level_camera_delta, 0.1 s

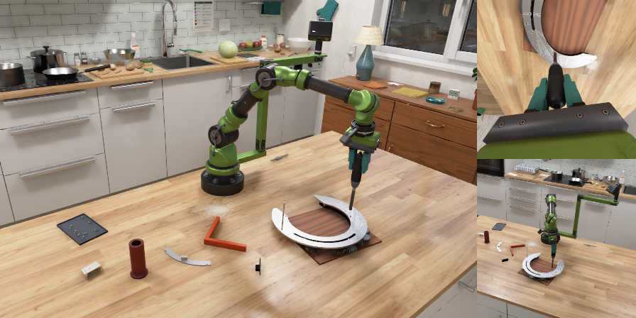R 392 526 1104, 9 99 12, -79 0 61, 30. Camera 747, 1 42 91, 100 -3 0

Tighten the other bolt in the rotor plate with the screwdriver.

R504511500500500500470
